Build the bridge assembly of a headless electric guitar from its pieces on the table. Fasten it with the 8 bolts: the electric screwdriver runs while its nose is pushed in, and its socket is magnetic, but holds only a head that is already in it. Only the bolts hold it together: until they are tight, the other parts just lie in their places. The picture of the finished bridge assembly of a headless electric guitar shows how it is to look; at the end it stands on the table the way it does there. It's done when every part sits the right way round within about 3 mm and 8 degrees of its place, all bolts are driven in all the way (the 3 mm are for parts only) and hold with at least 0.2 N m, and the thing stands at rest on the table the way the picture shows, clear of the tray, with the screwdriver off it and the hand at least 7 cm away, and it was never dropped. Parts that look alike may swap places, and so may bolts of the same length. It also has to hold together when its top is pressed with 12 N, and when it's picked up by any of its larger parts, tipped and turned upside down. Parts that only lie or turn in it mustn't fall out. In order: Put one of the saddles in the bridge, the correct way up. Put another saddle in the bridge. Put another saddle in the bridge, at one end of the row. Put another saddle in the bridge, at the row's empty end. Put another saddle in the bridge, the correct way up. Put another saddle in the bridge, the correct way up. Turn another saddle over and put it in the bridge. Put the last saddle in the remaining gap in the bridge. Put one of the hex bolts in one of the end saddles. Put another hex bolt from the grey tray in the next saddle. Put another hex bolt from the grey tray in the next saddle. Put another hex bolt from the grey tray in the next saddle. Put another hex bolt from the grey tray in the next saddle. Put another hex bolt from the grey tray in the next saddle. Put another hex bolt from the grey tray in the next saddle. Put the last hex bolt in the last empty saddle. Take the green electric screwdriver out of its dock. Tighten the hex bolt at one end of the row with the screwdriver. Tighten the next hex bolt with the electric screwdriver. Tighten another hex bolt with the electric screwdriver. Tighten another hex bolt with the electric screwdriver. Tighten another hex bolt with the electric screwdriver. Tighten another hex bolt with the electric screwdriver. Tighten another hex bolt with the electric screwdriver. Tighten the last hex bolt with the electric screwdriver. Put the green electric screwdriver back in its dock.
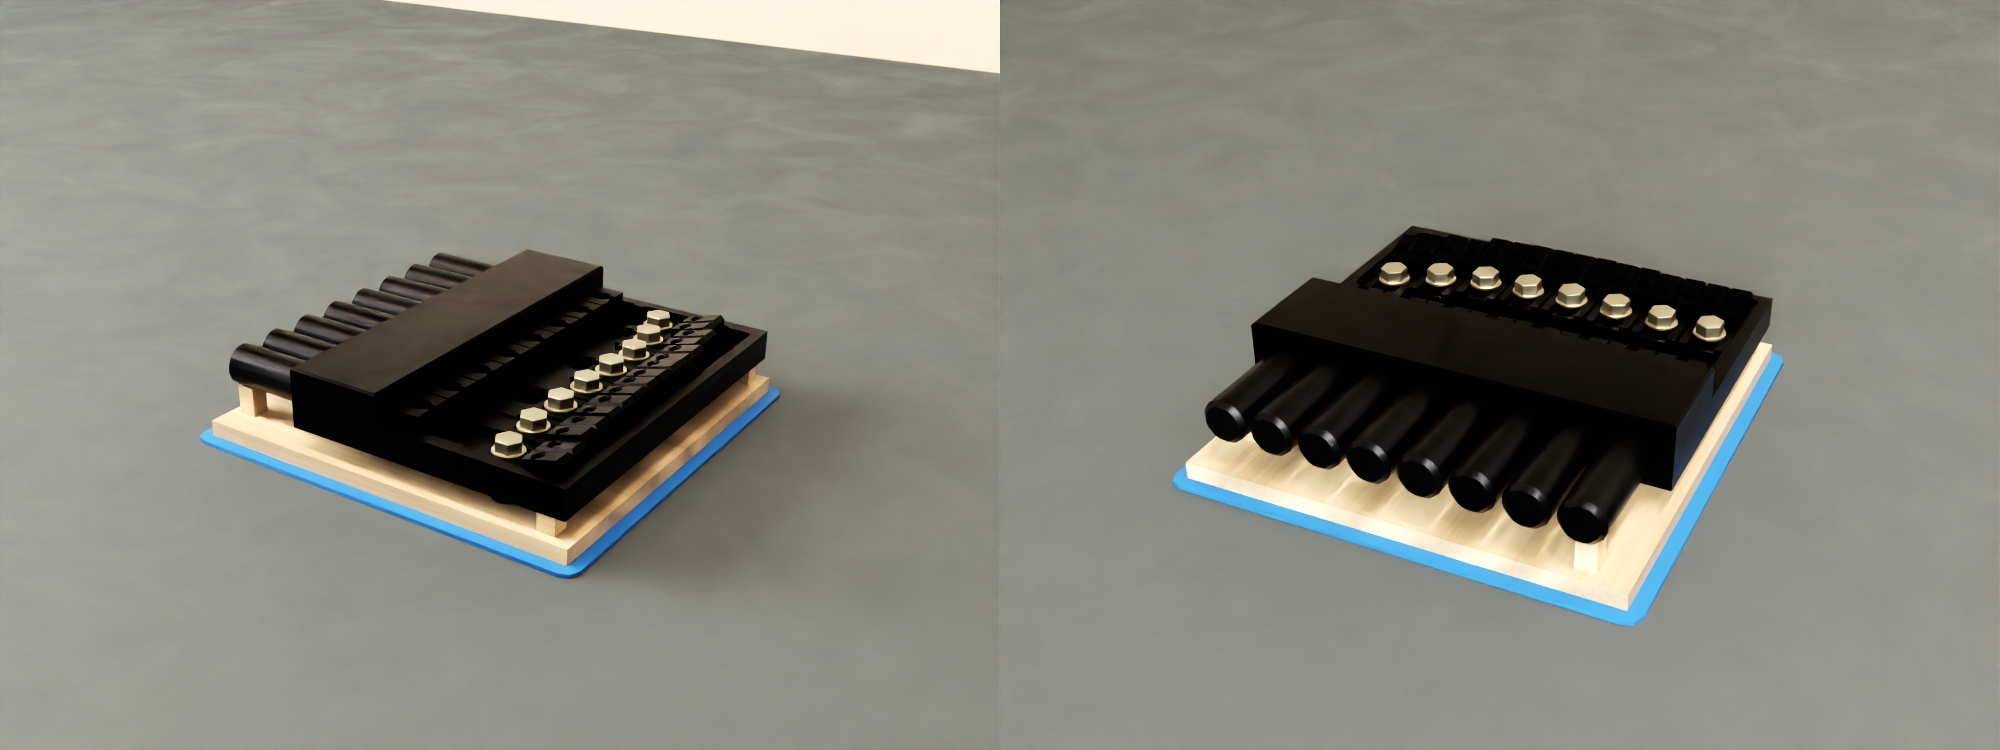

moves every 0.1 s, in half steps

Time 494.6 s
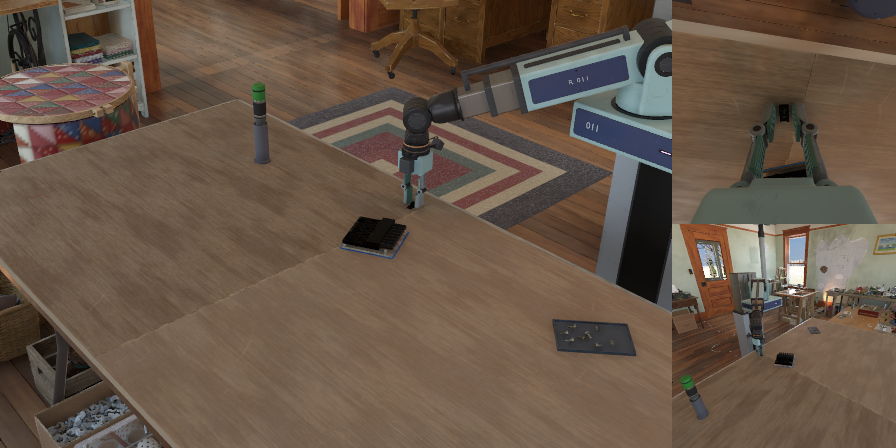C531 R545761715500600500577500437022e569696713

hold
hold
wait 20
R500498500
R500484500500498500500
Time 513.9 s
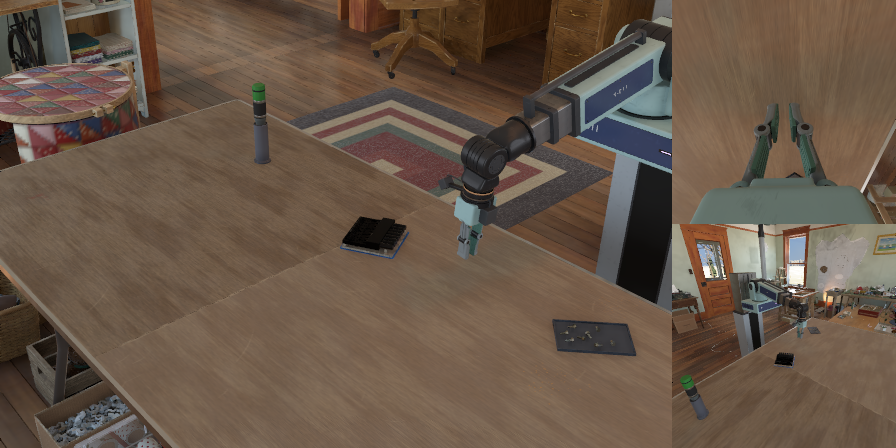C531 R567747633494600506577501563013e591685643

R603506407495528495500
R603506407495528495500
R601506406495526497500
R601508406495526497500
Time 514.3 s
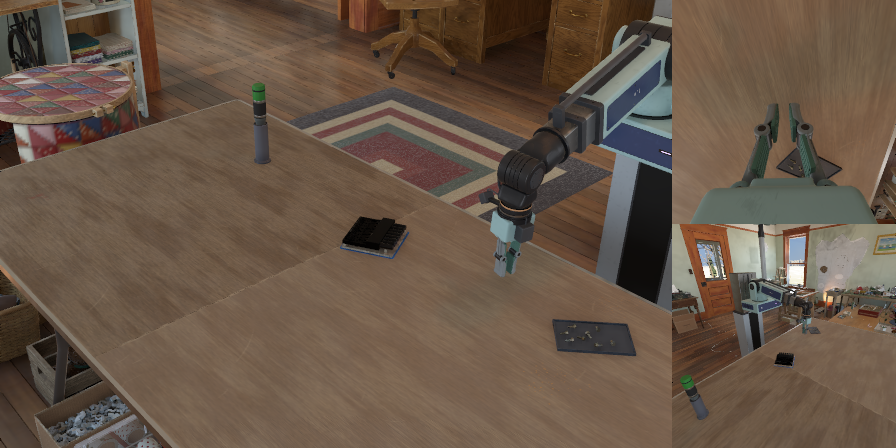C531 R587748615497600505588501548013e604685631

R600510404495526497500
R600512404495528497500
R600516402495528497500
R600518404495526497500
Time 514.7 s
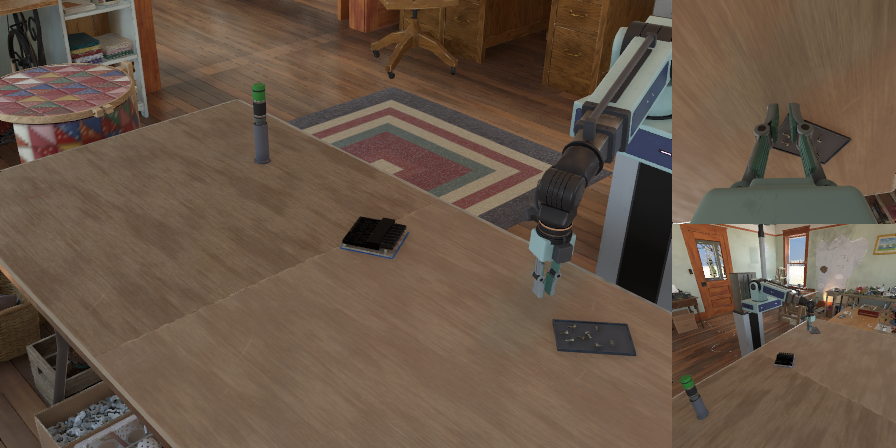C531 R604750598498600503594501533013e617687619

R597522407495526497500
R586526419495522497500
R573532433497518497500
R550534454497512497500
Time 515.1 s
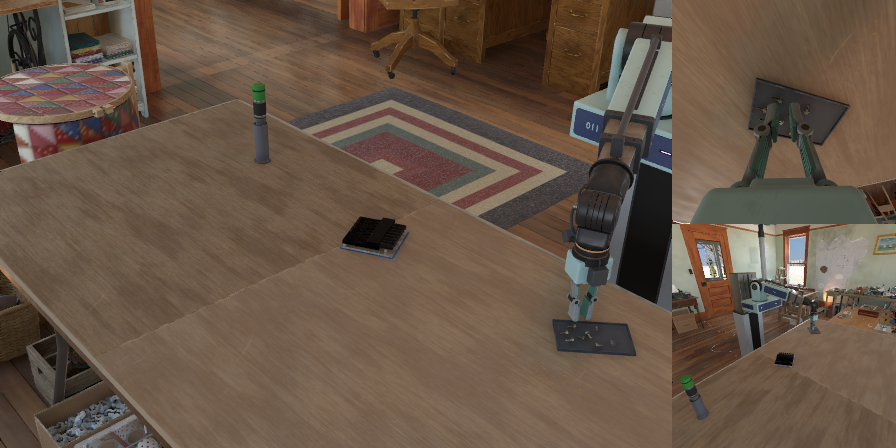C531 R619755585499600501598501521013e628691607

R527532473
R510524490498504500500
hold
hold
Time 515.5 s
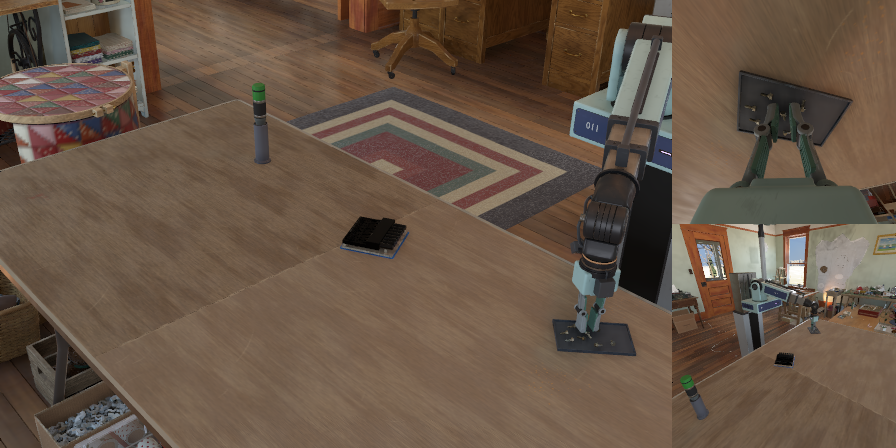C531 R621759583500600500598500519013e631694605

R500500500
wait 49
R500504500500498500500
R498508500500498502500
R498512500
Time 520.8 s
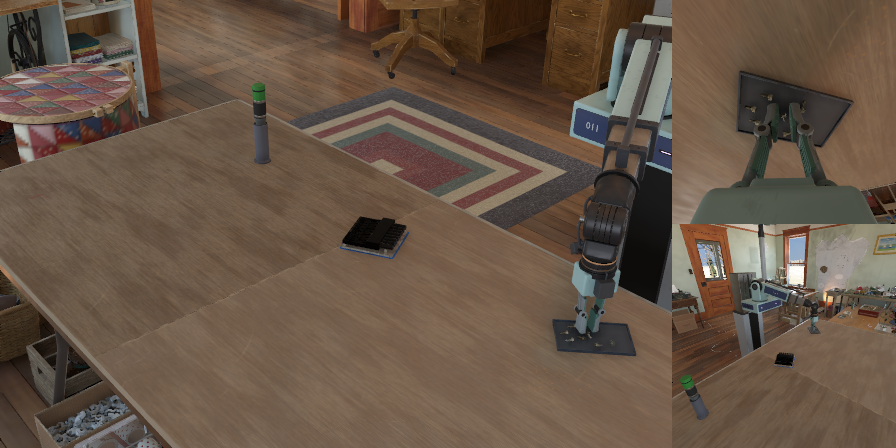C531 R621759583499600500598501520013e631695605

R498512500
R498510500
R500508500
hold
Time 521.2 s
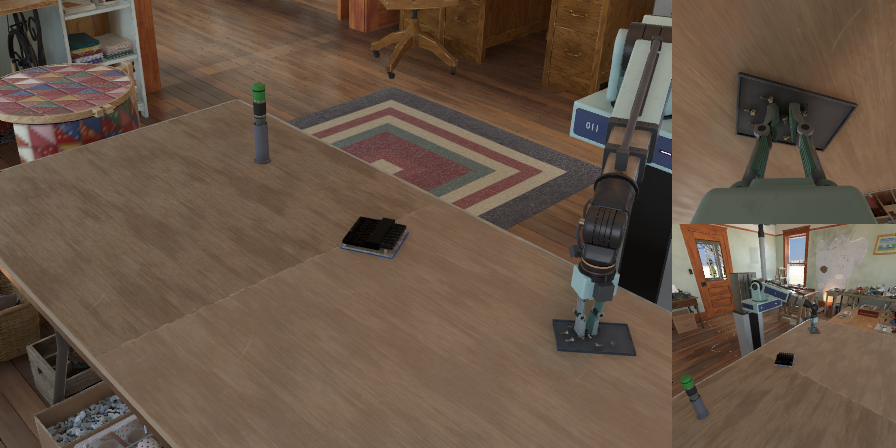C531 R621761583499600499598501520013e631696605

hold
R500502500500500500494
hold
hold
hold
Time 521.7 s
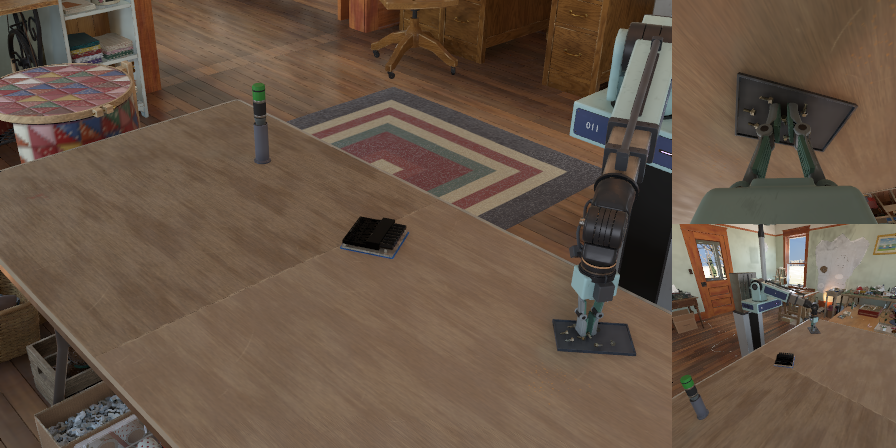C531 R621761583499600499598501520008e631697605

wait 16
R500496500
R498484500
R491468504498508498500
R470454516495526493500
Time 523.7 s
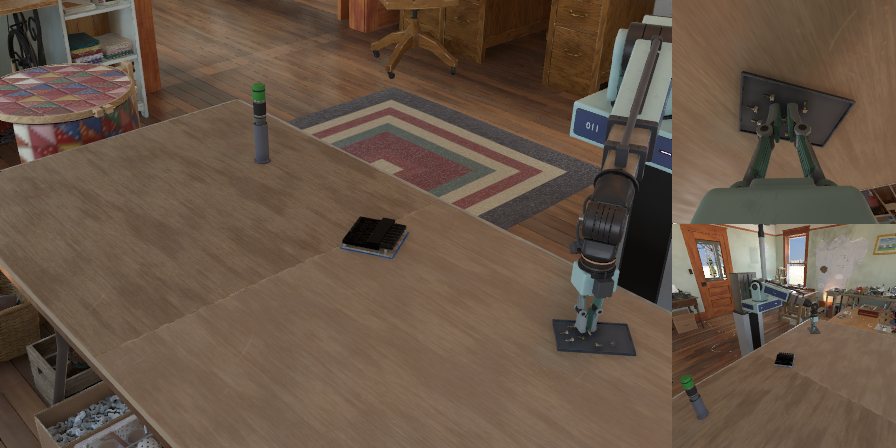C531 R620758583499600499598501517008e630695605

R448450529491548486500
R429458541488568481500
R418466547487578476500
R412476552485582474500
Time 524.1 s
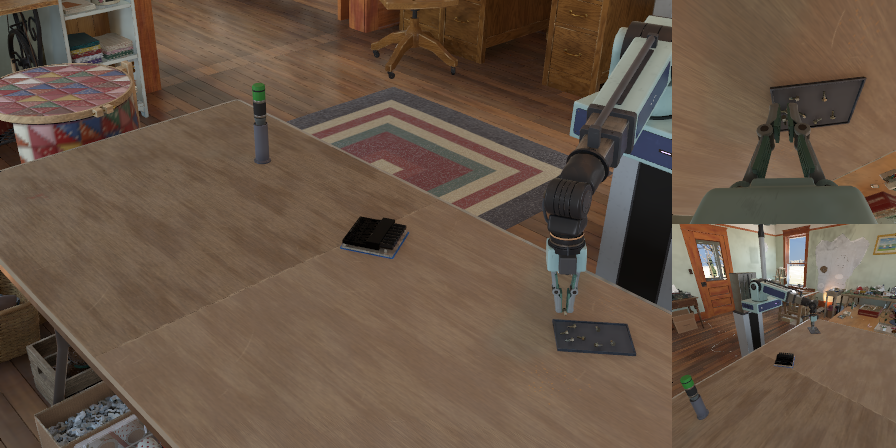C531 R608751590509599490597489479008e618689614

R410480553485584474500
R410484553486584472500
R409486555486584472500
R409488557486584470500
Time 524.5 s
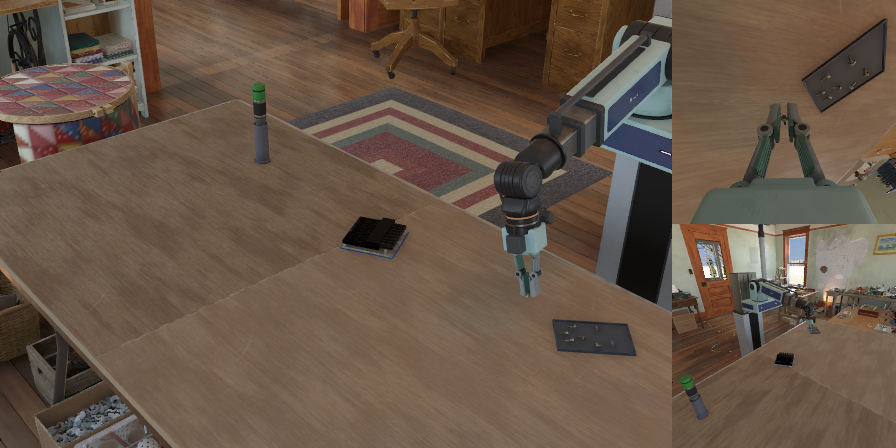C531 R592748599517595475572471438008e602688628

R410490560486584470500
R410492560486582470500
R409492559485582468500
R406492561483582465500
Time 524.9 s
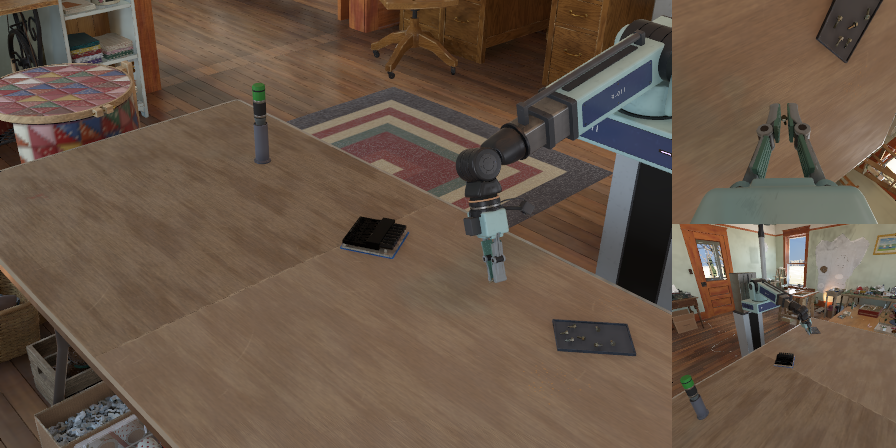C531 R579747608518590460534457417008e589689644

R406492563483580465500
R405492565482580463500
R405492566480578463500
R402494570478578460500
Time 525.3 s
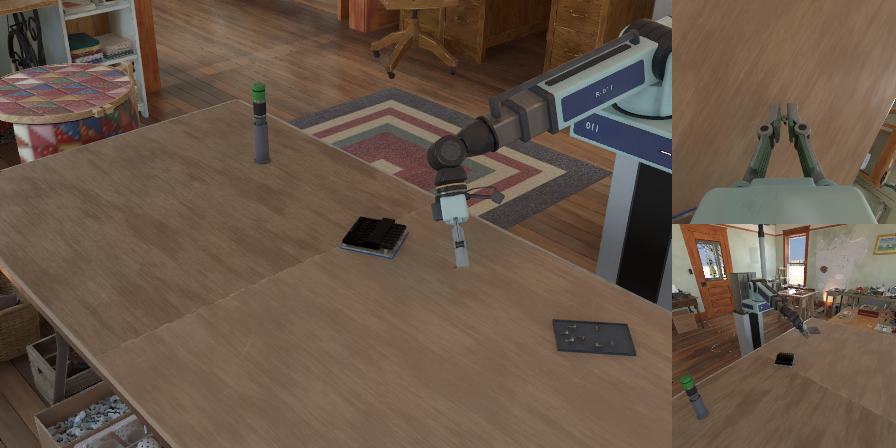C531 R561745620513580441477445420008e577692661

R402496572478576460500
R403498574477574458500
R405498577473572457500
R404500579471572454500
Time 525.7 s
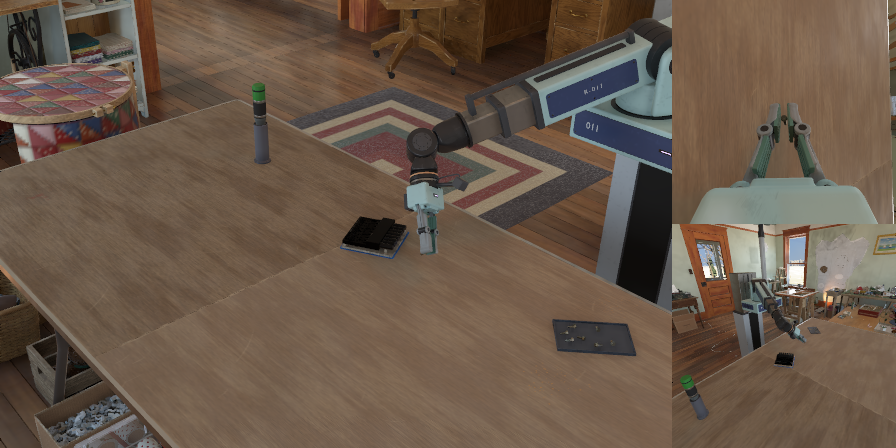C531 R544744633502568427433447449008e567697678

R404502581469570454500
R405504583468568454500
R405504585464566453500
R405506585462564450500
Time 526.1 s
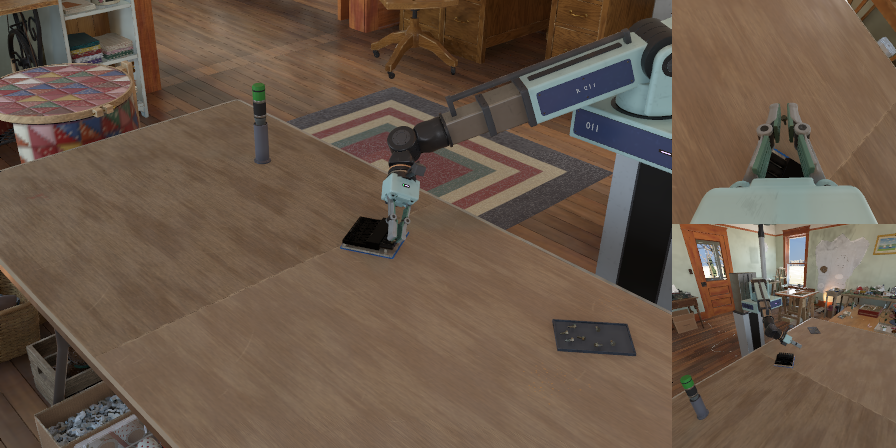C531 R528745647487554417407464491008e559705694

R407510585460562450500
R411514582460558452500
R421518576463550457500
R437524561469540466500
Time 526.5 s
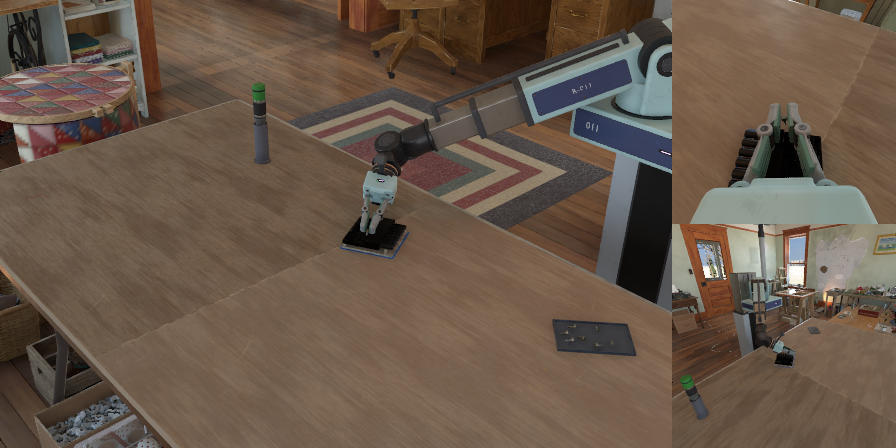C531 R515747660474541413404490524008e553714709

R453528545477528476500
R476530525487516487500
R489526512
hold
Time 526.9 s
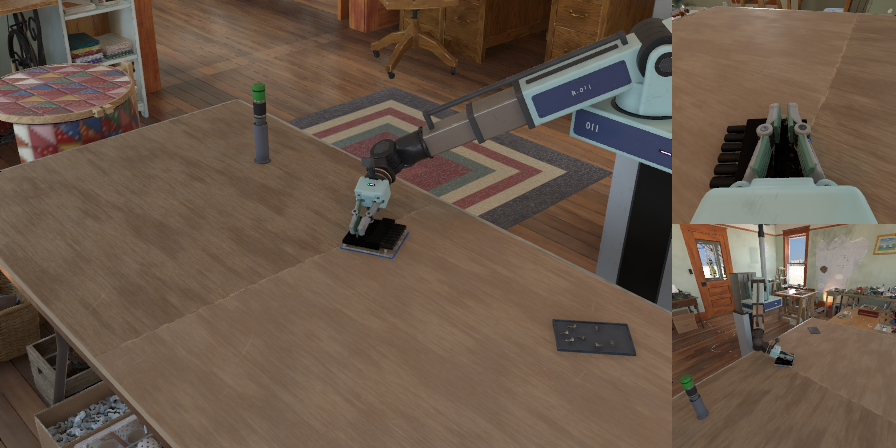C531 R509752666467535412407503537008e550721714

R500508500
R500502500500500500500
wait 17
R500504500
R500506500498498500500
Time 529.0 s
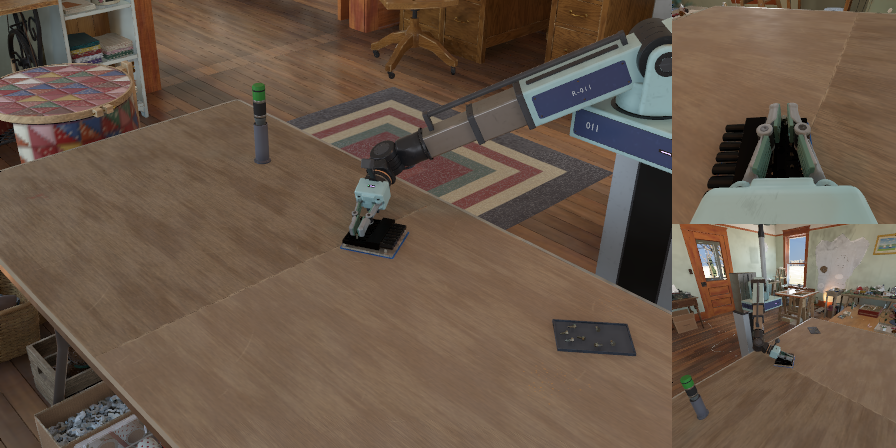C531 R509753666467535412407503537008e550722714

R500508500
R500506500
R500504500
R500504500
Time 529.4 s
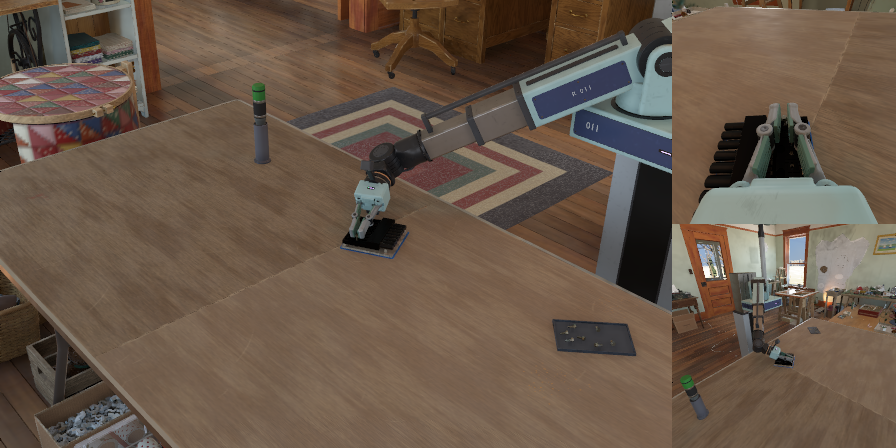C531 R509754666467534412407504536008e550724714

hold
R500504500
hold
R500502500
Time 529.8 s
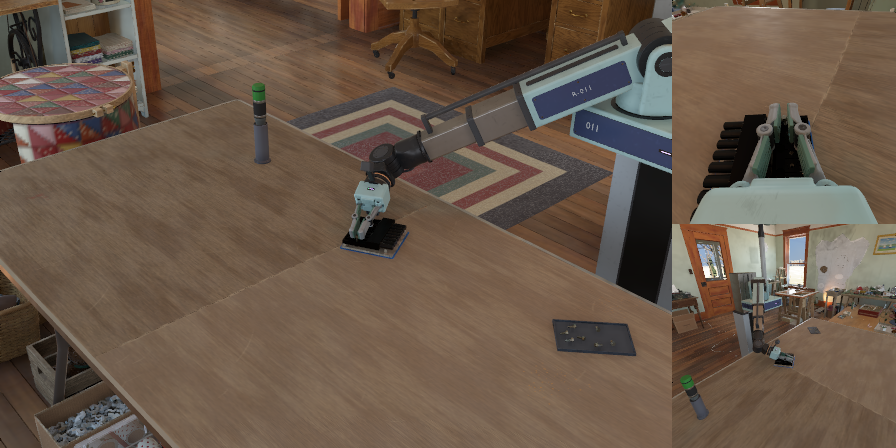C531 R509755666467534412407504536008e550724714

R500502500
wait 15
R500500500500500500505
hold
hold
hold
hold
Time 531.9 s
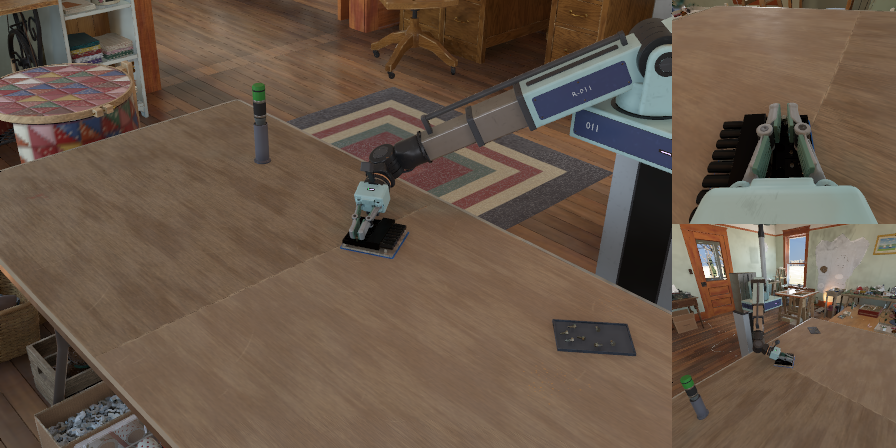C531 R509755666467534412407504536010e550724714

hold
hold
hold
hold
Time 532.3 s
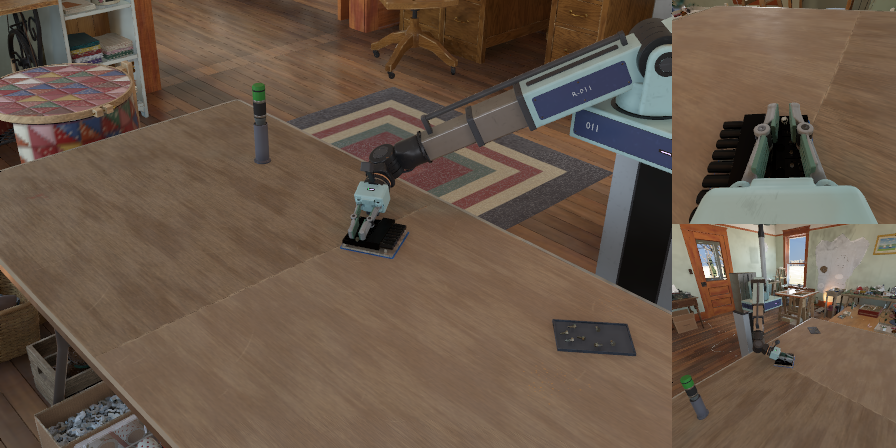C531 R509755666467534412407504536013e550724714

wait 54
R500496500
R502482498
R510470494504500499500
R527464482515498495500
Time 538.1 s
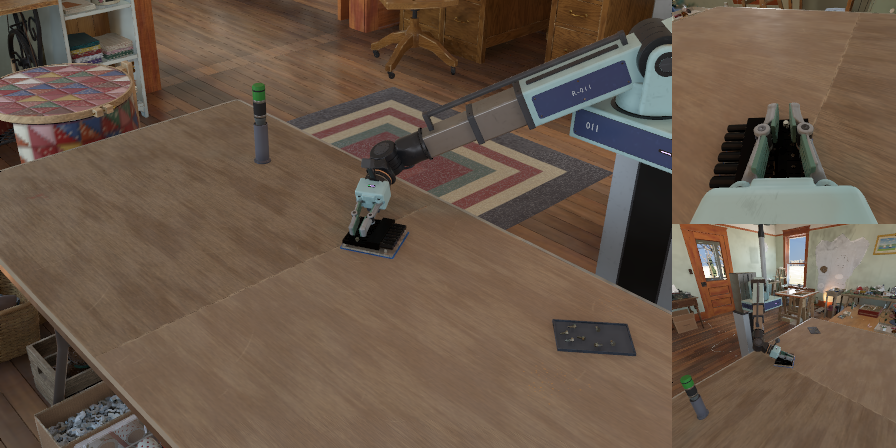C531 R509753665468534412407504536013e550722714

R547468466527494492500
R566474454536492488500
R576478446540492487505
R583484441542492485500
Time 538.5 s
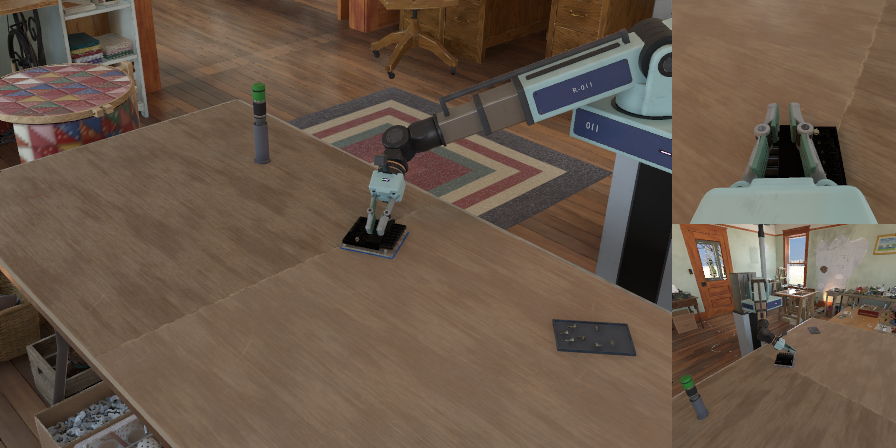C531 R521747657475554420405503532013e557709705

R588486438544492486500
R590488437544490487500
R595490434544490487497
R600492429543490489500
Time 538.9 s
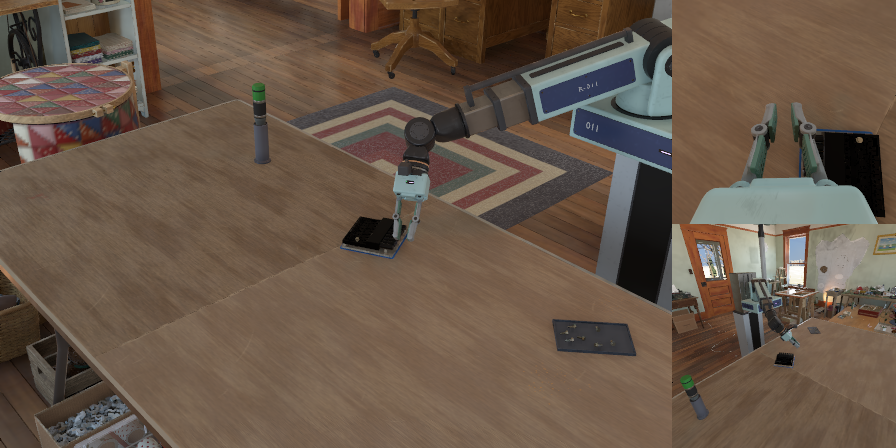C531 R536745646484575436404503528018e568696689

R605494426543490489500
R608494422543490489507
R609496420541490489500
R609498420539490490500
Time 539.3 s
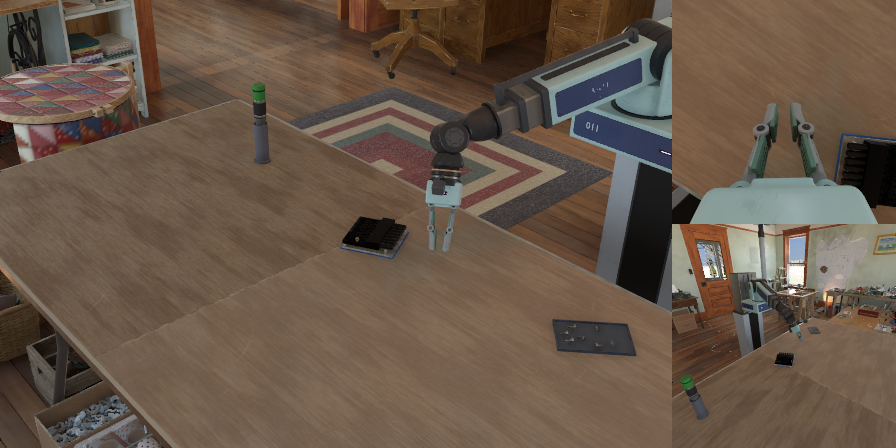C531 R555744632492590456403502523015e580688669

R610500421537488492500
R610502421534488493500
R610502421532490495500
R610504423530490496500
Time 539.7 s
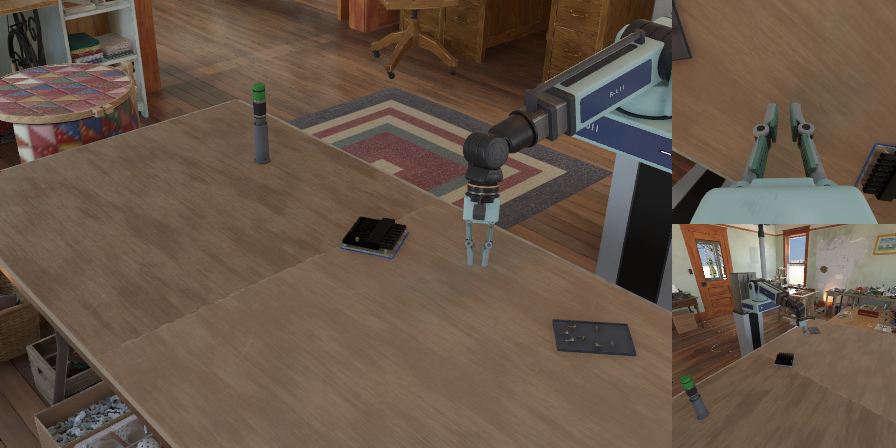C531 R573745619497597475401501517015e593684649

R610506423528490496500
R610508423525490498500
R610510423521490497500
R612512423519490498500
